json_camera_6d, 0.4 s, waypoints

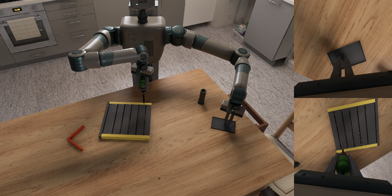R -24 -63 1369, 2 70 71, -93 -25 28, 37. L 503 162 1362, 2 70 71, -86 -34 37, 10. Base. Camera 1114, -2 -70 -71
{"right": {"position": [-0.024, -0.063, 1.369], "rotation": [-0.376, 0.664, -0.646, -0.926, -0.255, 0.278], "gripper": 0.037}, "left": {"position": [0.503, 0.162, 1.362], "rotation": [-0.501, 0.621, -0.602, -0.865, -0.344, 0.366], "gripper": 0.010}, "base": [0.000, 0.000, 0.000]}

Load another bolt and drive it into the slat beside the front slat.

{"right": {"position": [-0.023, -0.057, 1.374], "rotation": [-0.382, 0.664, -0.643, -0.924, -0.261, 0.279], "gripper": 0.027}, "left": {"position": [0.503, 0.162, 1.362], "rotation": [-0.502, 0.619, -0.604, -0.865, -0.346, 0.364], "gripper": 0.010}, "base": [0.000, 0.000, 0.000]}
